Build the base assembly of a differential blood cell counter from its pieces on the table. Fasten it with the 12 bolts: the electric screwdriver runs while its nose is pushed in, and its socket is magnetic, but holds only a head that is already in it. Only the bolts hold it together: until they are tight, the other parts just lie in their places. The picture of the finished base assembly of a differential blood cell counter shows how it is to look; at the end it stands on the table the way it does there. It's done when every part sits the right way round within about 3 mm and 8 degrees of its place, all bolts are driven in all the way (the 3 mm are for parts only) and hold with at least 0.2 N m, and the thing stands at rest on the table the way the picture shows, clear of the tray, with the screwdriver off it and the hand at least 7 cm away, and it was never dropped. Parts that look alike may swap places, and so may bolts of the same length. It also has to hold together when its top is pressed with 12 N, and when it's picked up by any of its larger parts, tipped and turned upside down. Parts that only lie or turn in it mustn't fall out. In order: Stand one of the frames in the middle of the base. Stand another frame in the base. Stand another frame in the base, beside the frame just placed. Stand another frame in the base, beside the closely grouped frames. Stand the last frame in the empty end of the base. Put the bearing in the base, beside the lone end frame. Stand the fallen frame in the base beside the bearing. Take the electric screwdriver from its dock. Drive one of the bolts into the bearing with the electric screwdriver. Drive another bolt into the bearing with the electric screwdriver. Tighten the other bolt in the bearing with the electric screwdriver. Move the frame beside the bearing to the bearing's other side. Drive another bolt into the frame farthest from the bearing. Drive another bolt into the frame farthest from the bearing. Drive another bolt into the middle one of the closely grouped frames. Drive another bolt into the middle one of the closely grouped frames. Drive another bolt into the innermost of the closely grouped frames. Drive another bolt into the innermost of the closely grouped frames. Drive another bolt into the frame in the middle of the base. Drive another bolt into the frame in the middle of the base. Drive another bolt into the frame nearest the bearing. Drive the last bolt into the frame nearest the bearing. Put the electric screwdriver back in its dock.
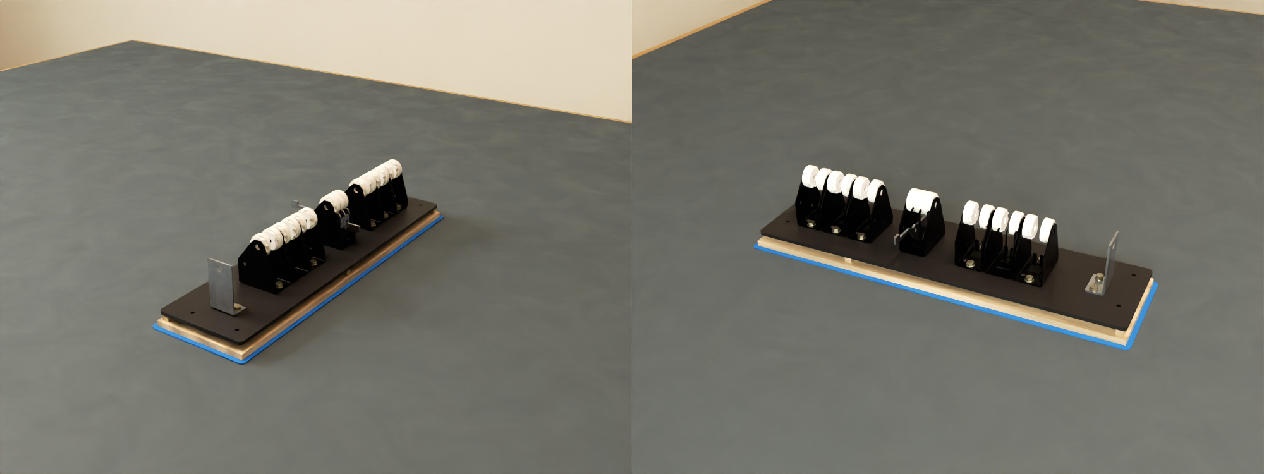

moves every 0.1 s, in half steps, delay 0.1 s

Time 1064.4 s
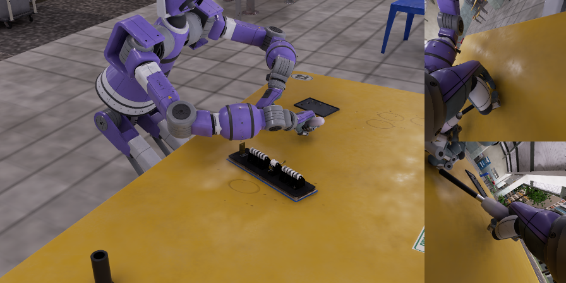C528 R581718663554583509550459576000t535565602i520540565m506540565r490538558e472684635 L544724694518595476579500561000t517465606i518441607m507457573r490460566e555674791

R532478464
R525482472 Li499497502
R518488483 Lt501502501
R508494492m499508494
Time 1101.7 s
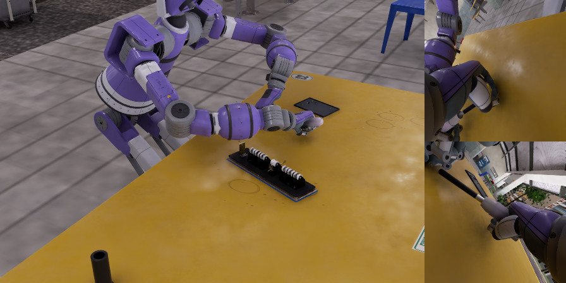C528 R579719665555583509551459576000t535564602i520540565m505539565r490538558e469684633 L544724693519595476579500561000t518459606i519447607m507455563r490457556e556671790

hold
hold
hold
hold
Ri501506493
hold
Rr499506495
hold
Rm501508494
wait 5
Rr500506495
hold
Rm499508494
hold
hold
hold
hold
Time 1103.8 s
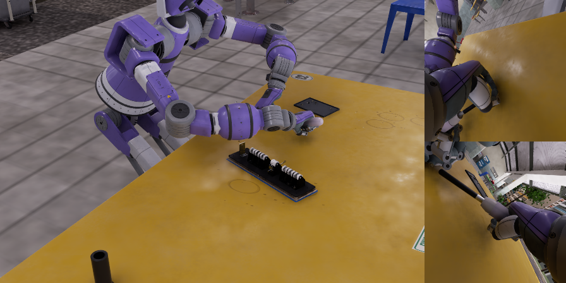C528 R579719665555583509551459576000t535564602i520540565m505539565r490538558e469684633 L544724693519595476579500561000t518459606i519447607m507455563r490457556e556671790

Rm500508494
hold
hold
hold
Ri501506492
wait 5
Rr499507495
Lt500495497
R496498501i500506493m501508494
R493498504
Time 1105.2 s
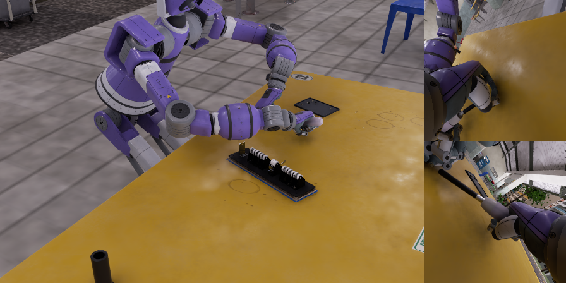C528 R578719666555583509551459576000t535564602i520540565m505539565r490537558e469684633 L544724693518595476579500561000t518459606i519447607m507455563r490457556e556671790

R492502508
R491504511
R489504511
R490500509 L500502500
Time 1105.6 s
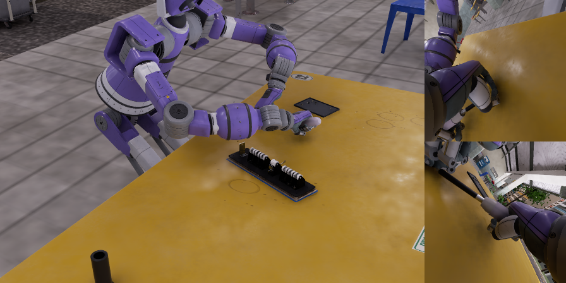C528 R576720668555583509551459576000t535564602i520540565m506539565r490537558e467684632 L544724693518595476579500561000t518459606i519447607m507455563r490457556e556671790

R495500505m500508495
R499500502
R501502502 L500504500
R501502502m499508494
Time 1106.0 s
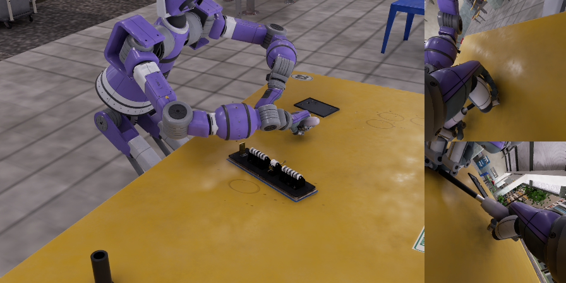C528 R576720668555583509551459576000t535564602i520540565m506539565r490538558e467684632 L544724693518595476579500561000t518459606i519447607m507455563r490457556e556671790

R500502500
R498502499
R496502499i501506493
R496500499r500507495 L500502500
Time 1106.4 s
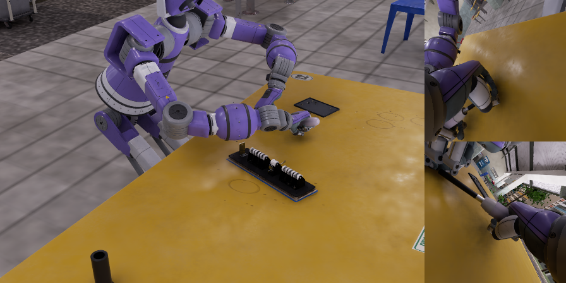C528 R576721668554583509551459576000t535564602i520540565m505539565r490538558e467685632 L544724693518595476579500561000t518459606i519447607m507455563r490457556e556671790

R496498499
R496496501
R497496503 L500504500
R499496504
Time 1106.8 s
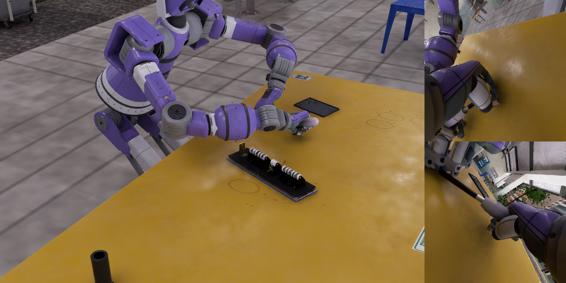C528 R575720668554583509551459575000t535564602i520540565m505539565r490538558e466684632 L544724693518595476579500561000t518459606i519447607m507455563r490457556e556671790

R502498506i501507494
R502500508m501508494
R502502506
R501504504
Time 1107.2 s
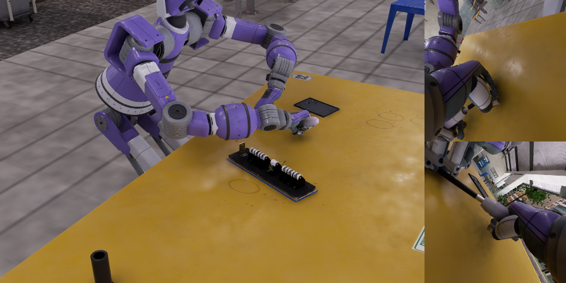C528 R576720669554583509551459576000t535564602i521540565m506539565r490538558e467684632 L544724693518595476579500561000t519459606i519447607m507455563r490457556e556671790

R501506502 L500502500
R498506499 L500504500
R494504500
R490502503 L500502500
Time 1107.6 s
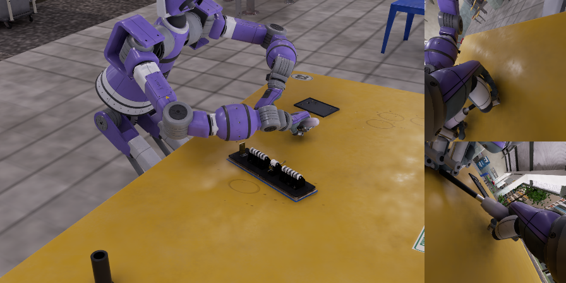C528 R575721669554583509551458575000t535565602i521540565m506539565r490538558e467685632 L544724694518595476579500561000t519459606i519446607m507455563r490457556e556671791

R491502507r499507495
R493502510i500506493m499508494 Li501504499
R495502512
R495504512 Lt498495498
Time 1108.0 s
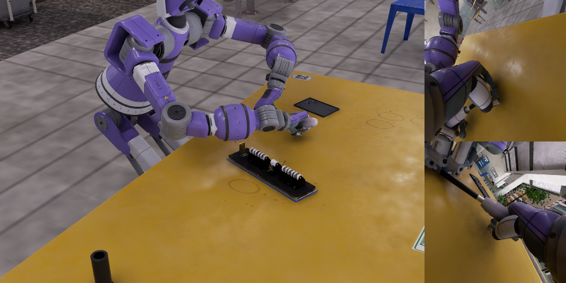C528 R575721669554583509551459575000t535565602i520540565m505539565r490538558e466685632 L543724694518595476579500561000t520459606i520447607m507455563r490457556e556671791

R495502512 Lt498496498i500503499
R497500511i501506493 L502504499i500503498m500500501r500500501
R498502509 Li500504498
R498504507 Lt499496498
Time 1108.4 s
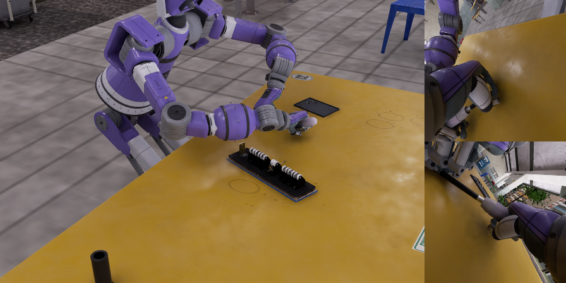C528 R574721670554583509551459576000t535565602i520540565m505539565r490538558e466685632 L543724694518595476579500561000t519458606i519447607m507455563r490457556e556671791

R497506503
R496506501m501508494 Lt499497498i501503499
R494504502 Lm500500501r500500501
R492502502
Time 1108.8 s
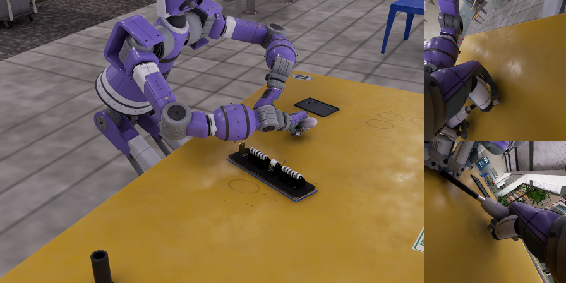C528 R574722670554584510551458575000t535565602i520540565m506539565r490538558e466685632 L543724694518595476579500561000t520458605i520447607m507455564r490457557e556671791

R492500502 Li500503499
R495498504 L504502499
R495496505
R496496509
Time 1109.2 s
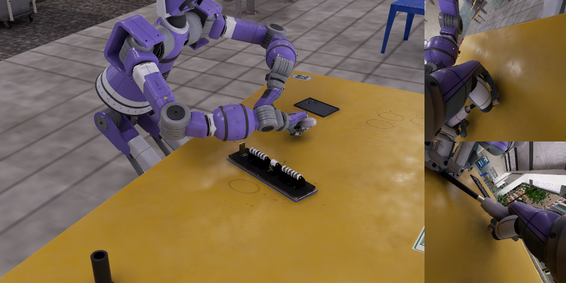C528 R574721670554583509551459575000t535565602i520540565m506539565r490538558e465685631 L543724694518595476579500561000t519459605i519447607m507455565r490457558e556671791

R498496509 L505502496
R498498509m500508494 Lt499496499
Lr500500499
R500502506 Lm500500499
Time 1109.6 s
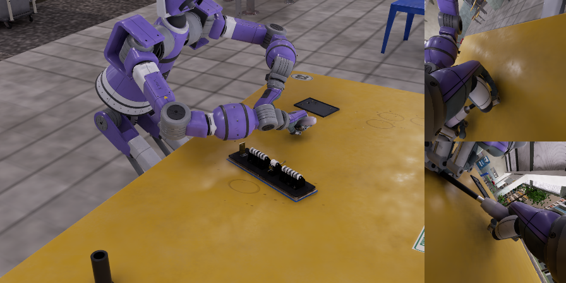C528 R574721670555583509551459576000t535565602i520540565m506539565r490538558e466685631 L543724694518595476580500561000t519458605i519447607m507455565r490457557e556671791

R501504504 Lt499496498
R502502499 Lr500500499
R503498495 Lm500500499
R504496493 Lt499497498
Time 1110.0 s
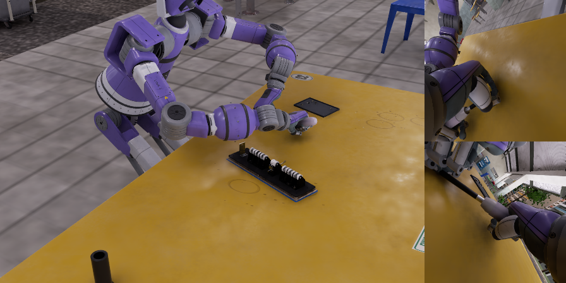C528 R574721670554583509551459576000t535565602i520540565m506539565r490538558e466685632 L543724694518595476580500561000t519458606i519447607m507455563r490457556e556671791

R505496495i501506492 Lt499496498
hold
hold
Rm499508494 Li501504498
hold
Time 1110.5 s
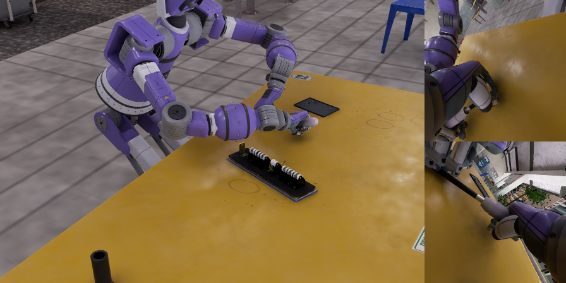C528 R575721669555583509551459576000t535564602i521540565m505539565r490538558e466685632 L544724693518595476579500561000t518458606i519447607m507455563r490457556e556671790

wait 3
Lt500498499i500502499
Rm500508494 Lt500501500i500499500
Ri500506493
Lt500502500i500498500
Lt500503500i500497500
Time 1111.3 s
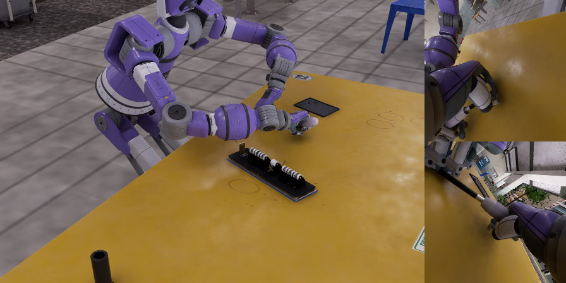C528 R575721669555583509551459576000t535564602i520540565m505539565r490538558e466685632 L544724693519595476579500561000t518459606i519446606m507455563r490457556e556671790

Lt500504500i499496501
Rm501508494 Li499495501
L500502500t500503500i499495501
hold
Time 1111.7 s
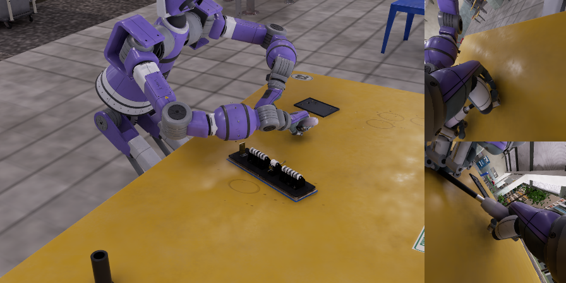C528 R575721669555583509551459576000t535564602i520540565m506539565r490538558e466685632 L544724693518595476579500561000t518463605i519442606m507455563r490457556e556671790

Lt500502501i500497502
Li500497502
hold
Ri501506493
hold
Rm500508495
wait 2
Rm499508494 Li499498502
R501496496
R509492489
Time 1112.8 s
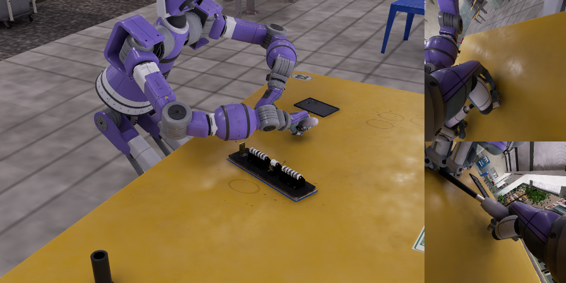C528 R575721669555583509551459576000t535564602i520540565m505539565r490538558e466685632 L544724693518595476579500561001t518464606i519441607m507455563r490457556e556671790

R519488478 Li500498502
R529482469
R535476461
R537474461 Lt501500500
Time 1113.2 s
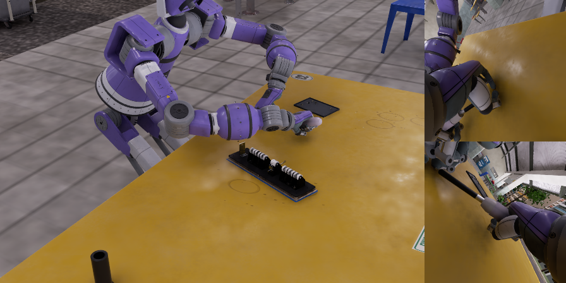C528 R581718663555583509551459576000t535564602i520540565m505539565r490538558e471683634 L544724693518595476579500561001t518464606i519441607m507455563r490457556e556671790

R534478464m500508494
R527482470500502500500 Lt500499500i500499502
R517488481
hold
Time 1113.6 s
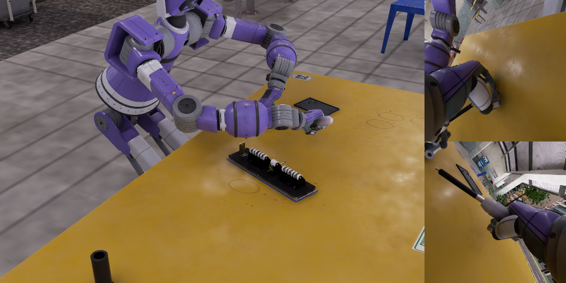C528 R586715657555583509551458575000t535564602i520540565m505539565r490538558e477680636 L544724693518595476579500561000t519464606i519441607m507455563r490457556e556671790

R503496497
hold
hold
Rm501508494
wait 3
Ri500507494m500508494 Li499498501
hold
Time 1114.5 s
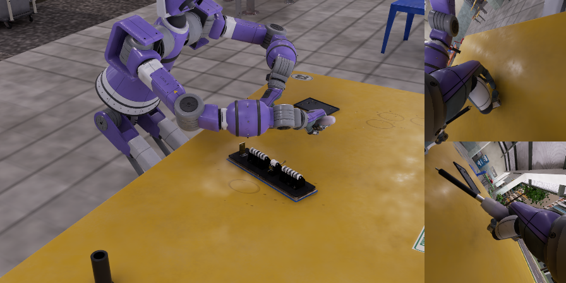C528 R586714657555583509551458575000t535565602i520540565m506539565r490538558e477680636 L544724693518595476579500561000t518463606i519442608m507455563r490457556e556671790

hold
hold
Ri501506493
Rm499508494
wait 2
Li500499501
